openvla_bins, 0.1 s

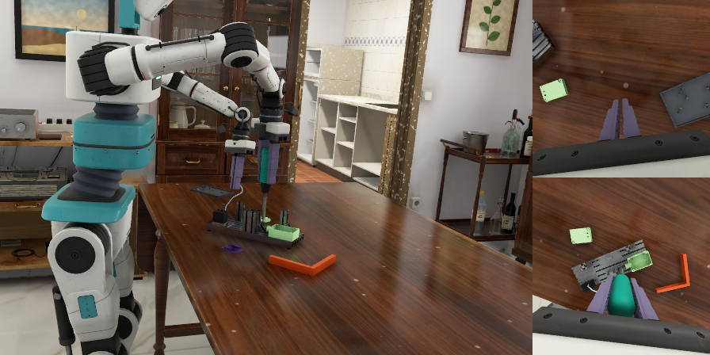R 1 1 1610, -7 97 22, 56 22 -79, 37. L -114 31 2020, -12 99 -2, -62 -6 78, 8. Base. Camera 1292, 7 -97 -21

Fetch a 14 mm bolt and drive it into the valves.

127 132 129 128 128 128 1 122 126 146 138 146 121 18 128 128 128
